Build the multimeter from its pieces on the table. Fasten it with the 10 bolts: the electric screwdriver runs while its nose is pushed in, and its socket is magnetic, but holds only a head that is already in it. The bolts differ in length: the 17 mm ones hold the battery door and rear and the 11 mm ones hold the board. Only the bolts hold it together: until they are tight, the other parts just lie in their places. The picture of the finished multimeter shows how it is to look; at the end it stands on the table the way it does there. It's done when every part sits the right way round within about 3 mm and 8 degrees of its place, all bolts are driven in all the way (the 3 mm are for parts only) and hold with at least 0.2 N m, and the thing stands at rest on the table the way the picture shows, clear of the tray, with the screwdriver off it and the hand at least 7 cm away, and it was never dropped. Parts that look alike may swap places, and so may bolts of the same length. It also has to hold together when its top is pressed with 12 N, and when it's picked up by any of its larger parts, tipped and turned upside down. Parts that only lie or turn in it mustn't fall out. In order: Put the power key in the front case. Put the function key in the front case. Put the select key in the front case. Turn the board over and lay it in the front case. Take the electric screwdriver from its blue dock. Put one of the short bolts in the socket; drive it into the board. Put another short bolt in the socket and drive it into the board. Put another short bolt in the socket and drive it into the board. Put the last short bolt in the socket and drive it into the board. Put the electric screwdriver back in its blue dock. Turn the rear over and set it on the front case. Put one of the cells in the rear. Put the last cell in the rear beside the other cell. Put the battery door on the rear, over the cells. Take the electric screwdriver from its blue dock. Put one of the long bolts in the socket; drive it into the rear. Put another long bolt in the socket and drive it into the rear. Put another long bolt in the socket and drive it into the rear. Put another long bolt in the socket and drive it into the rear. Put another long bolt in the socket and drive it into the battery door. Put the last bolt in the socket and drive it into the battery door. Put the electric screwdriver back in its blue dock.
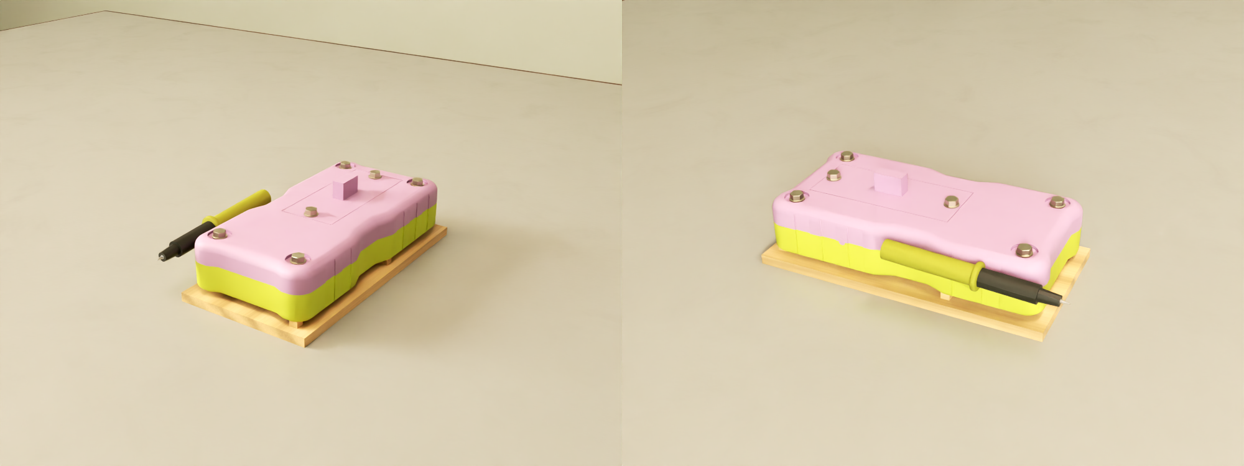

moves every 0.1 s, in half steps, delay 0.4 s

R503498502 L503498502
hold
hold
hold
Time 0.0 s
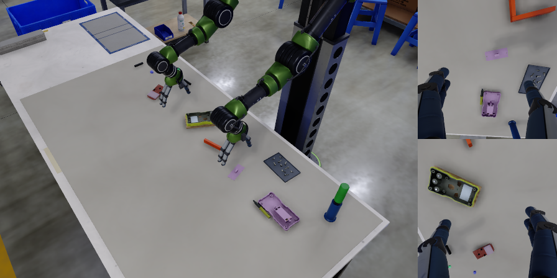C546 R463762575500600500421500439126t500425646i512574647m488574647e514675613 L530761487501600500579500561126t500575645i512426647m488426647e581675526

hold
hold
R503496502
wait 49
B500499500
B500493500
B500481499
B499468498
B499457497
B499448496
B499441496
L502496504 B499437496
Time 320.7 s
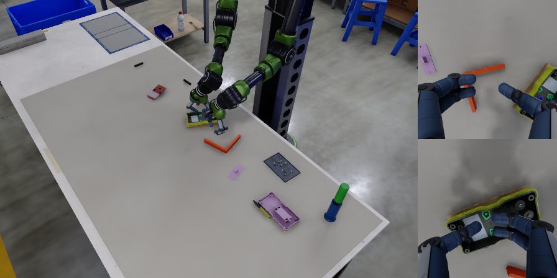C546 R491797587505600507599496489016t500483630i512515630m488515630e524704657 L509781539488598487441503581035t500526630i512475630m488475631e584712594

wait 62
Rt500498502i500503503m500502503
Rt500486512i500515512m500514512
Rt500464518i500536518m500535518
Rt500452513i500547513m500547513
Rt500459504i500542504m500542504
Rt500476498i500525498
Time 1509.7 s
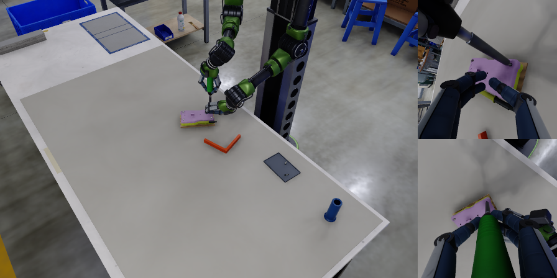C546 R504763591502600500595498470015t500484645i512515646m488516646e533705671 L503788579425556534565571526004t500511645i512490646m488490646e598707600

R502500504
R499500504
hold
R498500503
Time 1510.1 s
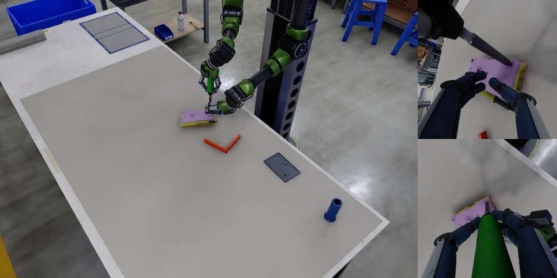C546 R504764592502600500595498470015t500484645i512515646m488516646e533705671 L503788579425556534565571526004t500511645i512490646m488490646e598707600

R499500502
hold
R500500500
hold
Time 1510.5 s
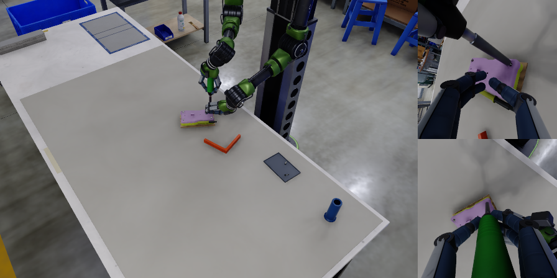C546 R504764592502600500595498470015t500484645i512515646m488516646e533705672 L503788579425556534565571526004t500511645i512490646m488490646e598707600

R502500501
R503500502
hold
hold
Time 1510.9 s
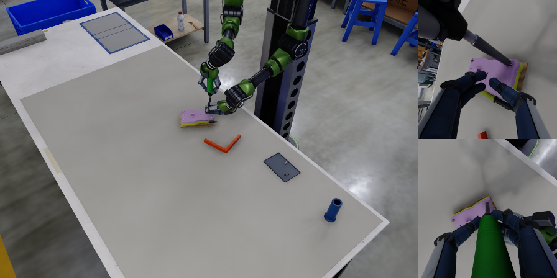C546 R504764592502600500595498470015t500484645i512515646m488516646e533705671 L503788579425556534565571526004t500511645i512490646m488490646e598707600

hold
hold
hold
hold
R502500501
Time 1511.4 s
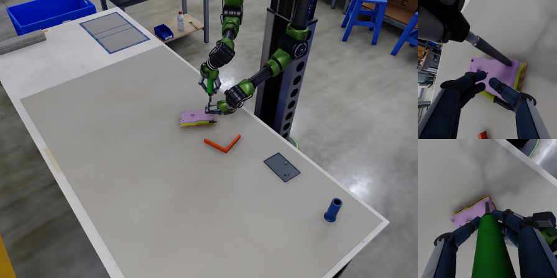C546 R504765592502600500595498470015t500484645i512515646m488516646e533705671 L503788579425556534565571526004t500511645i512490646m488490646e598707600

R502508501
R502516501
R500520503
R500516503m500478490
R500510503i500485494
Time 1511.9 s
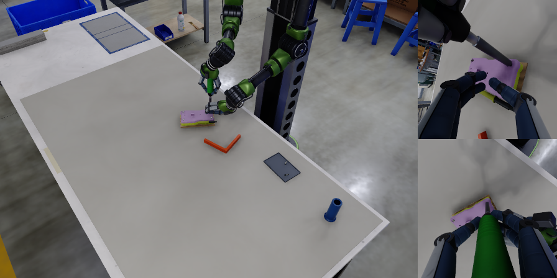C546 R504765591502600500595498470015t500484645i512515646m488516646e533705671 L503788579425556534565571526004t500511645i512490646m488490646e598707600

Rt500523490
hold
hold
R502510504
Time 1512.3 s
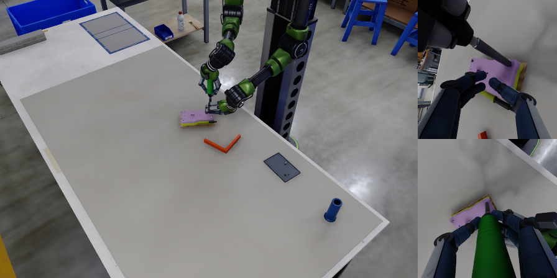C546 R504766591502600500595498470015t500484645i512515646m488516646e533705671 L503788579425556533565571526004t500511645i512490646m488490646e598707600

hold
hold
R502510504
hold
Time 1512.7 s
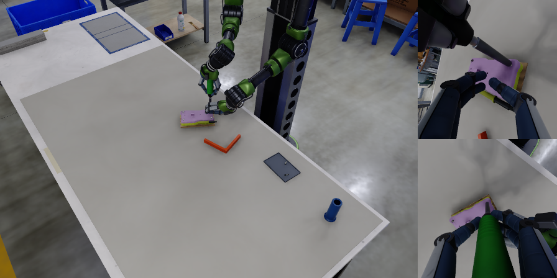C546 R504766591502600500595498470015t500484645i512515646m488516646e533705671 L503788579425556533565571526004t500511645i512490646m488490646e598707600

R502512504
hold
hold
hold
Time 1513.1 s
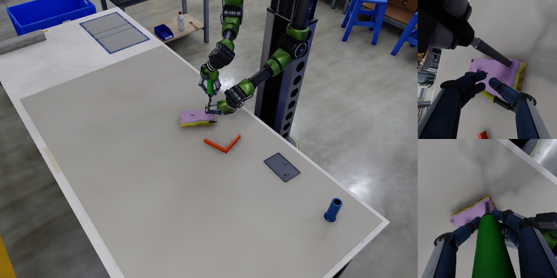C546 R504766591502600500595498470015t500484645i512515646m488516646e533705671 L503788579425556533565571526004t500511645i512490646m488490646e598707600

hold
hold
hold
hold
